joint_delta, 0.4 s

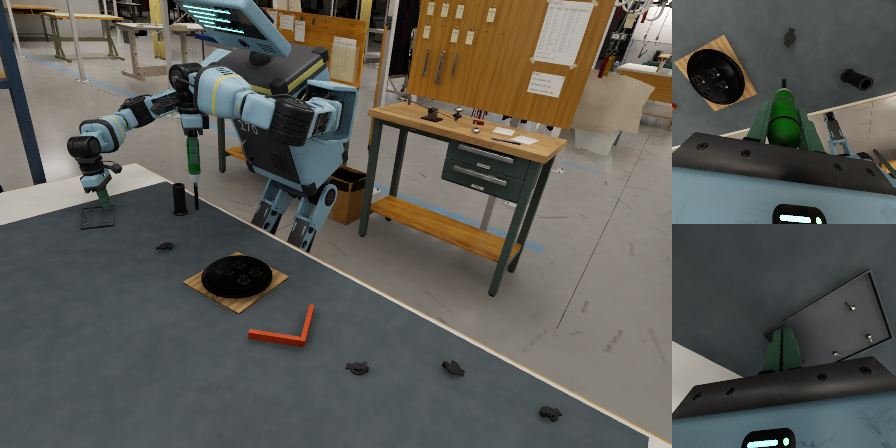R joints 82 45 -69 81 78 -86 -102, 523 -299 779, -13 12 -98, 71 70 -1, 2. L joints 122 28 -81 108 101 -100 52, 436 87 1049, -1 0 -100, -50 -86 0, 33. Torso joints 422. Base. Camera 1107 1060 1466, -73 -50 -47, -61 79 10

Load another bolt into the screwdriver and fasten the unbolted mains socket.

R503502526527527480623498 L501500501500501499500467
